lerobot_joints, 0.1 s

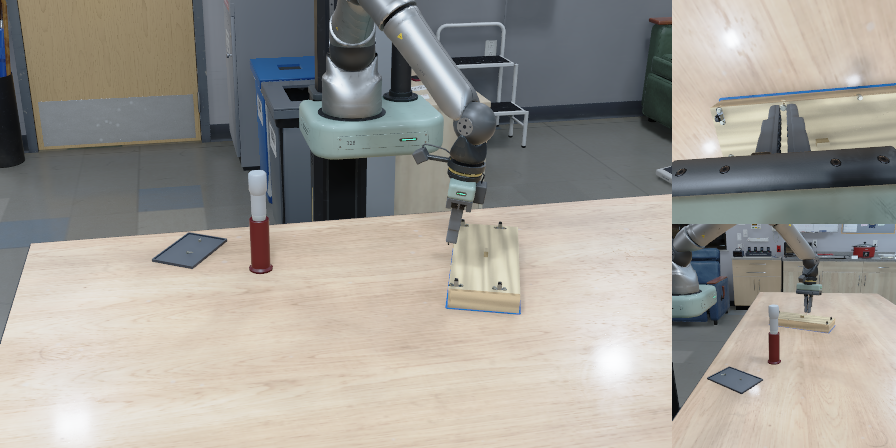R joints 12 55 33 91 -43 53 152, 594 81 101, -4 -12 -99, -93 36 -1, 6. Torso joints 564. Base. Camera 2040 -420 771, -90 17 -39, 19 98 0
{"j1.pos": 11.6, "j2.pos": 54.5, "j3.pos": 33.4, "j4.pos": 90.9, "j5.pos": -43.4, "j6.pos": 52.6, "j7.pos": 152.3, "grip.pos": 5, "t1.pos": 563.7, "forward.pos": 0.0, "left.pos": 0.0, "turn_left.pos": 0.0}

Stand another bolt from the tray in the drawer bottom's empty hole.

{"j1.pos": 11.1, "j2.pos": 55.3, "j3.pos": 32.9, "j4.pos": 90.4, "j5.pos": -43.6, "j6.pos": 52.1, "j7.pos": 152.5, "grip.pos": 0, "t1.pos": 563.6, "forward.pos": 0.0, "left.pos": 0.0, "turn_left.pos": 0.0}
